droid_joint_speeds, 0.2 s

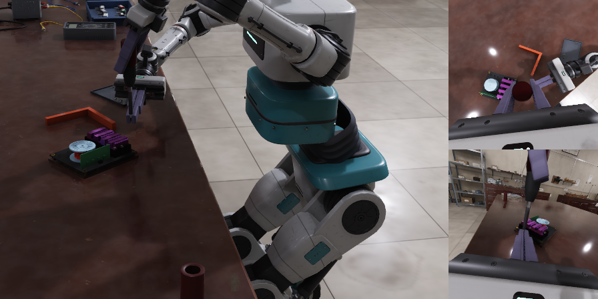R joints 52 59 -77 114 -32 19 -87, 440 -20 58, 25 95 -20, 97 -26 0, 1. L joints 124 21 -99 105 -78 70 -126, 456 -16 196, 36 -22 -91, -51 -86 1, 37. Torso joints 212. Base. Camera 589 1675 758, -20 -88 -42, -98 21 4

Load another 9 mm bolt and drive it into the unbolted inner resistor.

[0.00, 0.00, 0.00, 0.00, 0.00, 0.00, 0.00, 1.00, 0.21, -0.21, -0.16, -0.04, 0.01, 0.10, 0.77, 0.80, -0.002, 0.000, 0.000, 0.00]
